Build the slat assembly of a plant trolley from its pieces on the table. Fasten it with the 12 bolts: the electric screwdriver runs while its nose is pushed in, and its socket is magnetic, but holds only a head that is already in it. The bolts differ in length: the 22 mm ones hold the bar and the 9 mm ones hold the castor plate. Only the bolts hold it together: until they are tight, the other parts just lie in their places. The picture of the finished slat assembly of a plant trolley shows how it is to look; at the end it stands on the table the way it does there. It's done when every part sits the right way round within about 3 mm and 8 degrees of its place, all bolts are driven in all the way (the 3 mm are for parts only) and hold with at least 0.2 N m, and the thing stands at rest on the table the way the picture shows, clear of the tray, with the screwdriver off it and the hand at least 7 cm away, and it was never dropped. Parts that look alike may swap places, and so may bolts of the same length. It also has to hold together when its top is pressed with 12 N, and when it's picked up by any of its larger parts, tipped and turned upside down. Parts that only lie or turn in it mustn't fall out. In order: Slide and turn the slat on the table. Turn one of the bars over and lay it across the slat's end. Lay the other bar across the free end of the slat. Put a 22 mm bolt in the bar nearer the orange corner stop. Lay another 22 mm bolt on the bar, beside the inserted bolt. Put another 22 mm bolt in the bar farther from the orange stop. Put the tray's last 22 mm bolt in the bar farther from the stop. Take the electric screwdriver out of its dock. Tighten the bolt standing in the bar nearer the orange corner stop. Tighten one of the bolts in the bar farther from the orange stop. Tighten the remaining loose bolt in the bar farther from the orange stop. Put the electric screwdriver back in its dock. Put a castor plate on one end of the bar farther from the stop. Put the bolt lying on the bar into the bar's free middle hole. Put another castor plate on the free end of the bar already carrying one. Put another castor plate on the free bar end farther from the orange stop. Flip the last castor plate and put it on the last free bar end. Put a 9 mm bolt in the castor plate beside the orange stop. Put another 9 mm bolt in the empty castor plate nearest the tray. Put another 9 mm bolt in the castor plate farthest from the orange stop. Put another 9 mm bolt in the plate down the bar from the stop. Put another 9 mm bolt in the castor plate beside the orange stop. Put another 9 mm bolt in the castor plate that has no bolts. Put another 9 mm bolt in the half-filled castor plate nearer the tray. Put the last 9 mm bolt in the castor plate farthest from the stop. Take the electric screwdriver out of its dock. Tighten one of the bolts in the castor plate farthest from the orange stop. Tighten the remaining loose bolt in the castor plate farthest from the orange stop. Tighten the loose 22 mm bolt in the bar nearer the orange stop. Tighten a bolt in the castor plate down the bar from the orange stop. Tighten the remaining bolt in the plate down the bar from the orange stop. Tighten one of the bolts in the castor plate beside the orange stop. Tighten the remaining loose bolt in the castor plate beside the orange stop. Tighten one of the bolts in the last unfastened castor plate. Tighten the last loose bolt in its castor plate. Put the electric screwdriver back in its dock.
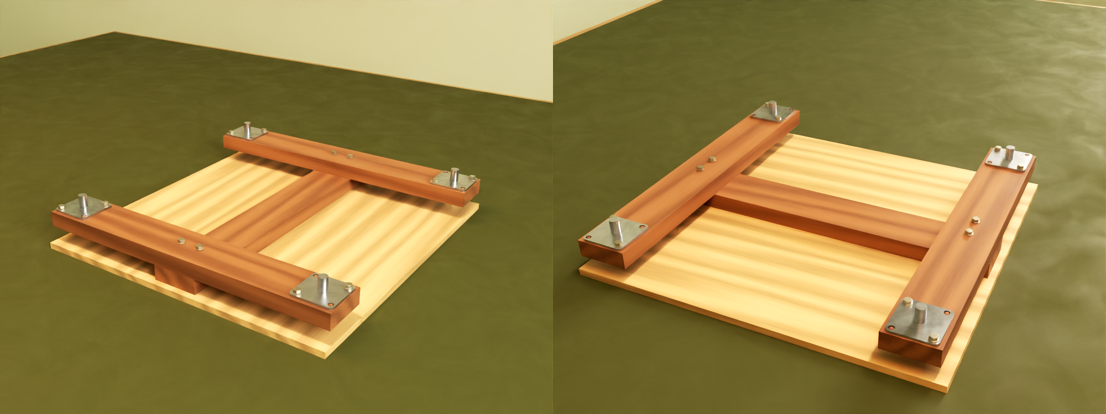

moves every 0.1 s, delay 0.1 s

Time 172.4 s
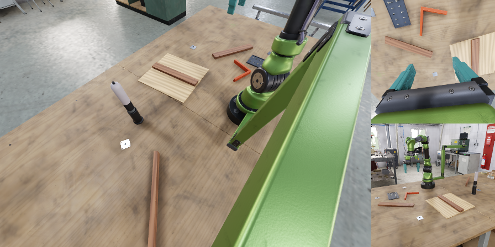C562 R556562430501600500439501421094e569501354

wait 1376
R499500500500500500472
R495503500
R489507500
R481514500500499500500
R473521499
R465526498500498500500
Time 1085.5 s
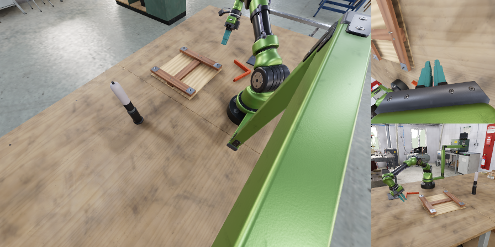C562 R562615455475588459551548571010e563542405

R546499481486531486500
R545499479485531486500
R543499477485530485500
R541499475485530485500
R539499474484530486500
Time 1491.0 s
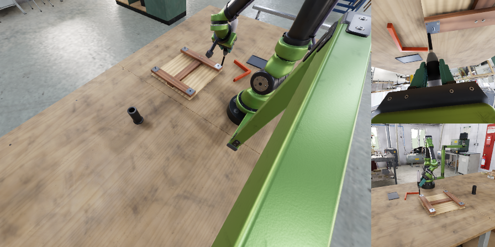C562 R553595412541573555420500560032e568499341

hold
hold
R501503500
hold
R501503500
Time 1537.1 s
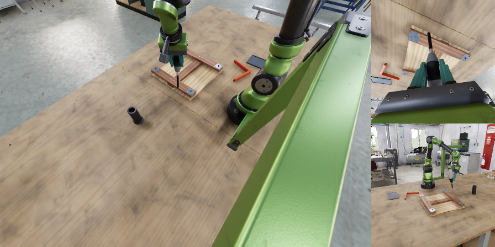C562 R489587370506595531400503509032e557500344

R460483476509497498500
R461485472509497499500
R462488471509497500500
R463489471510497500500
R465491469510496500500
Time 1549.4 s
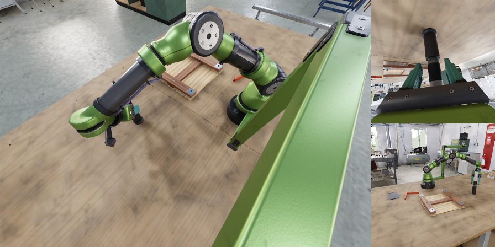C562 R443603322496574567400499495056e508535323

R501488476
R501482479
R501477485
R501475491
R501475496
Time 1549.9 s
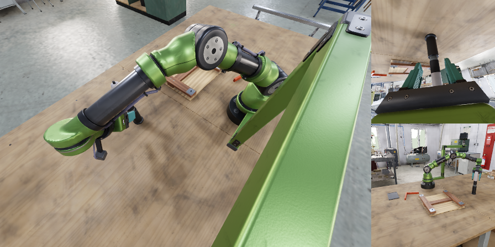C562 R443595311496574567400499495056e509536314

R500479499
R500486501e501498502
R500493501
hold
hold
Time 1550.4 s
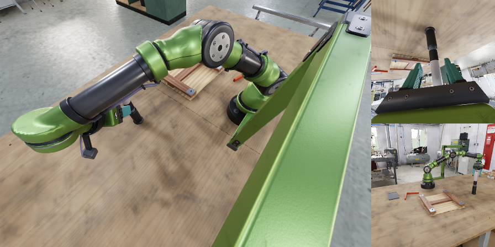C562 R444586310496574567400499495056e511534314

hold
hold
hold
hold
hold
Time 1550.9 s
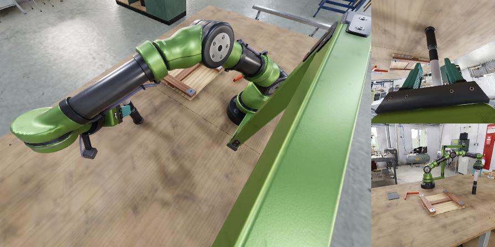C562 R444586310496574567400499495056e511534314

hold
hold
hold
hold
hold
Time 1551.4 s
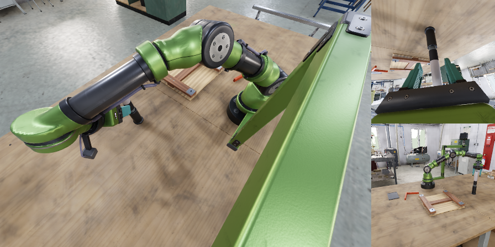C562 R444586310496574567400499495056e511534314

done
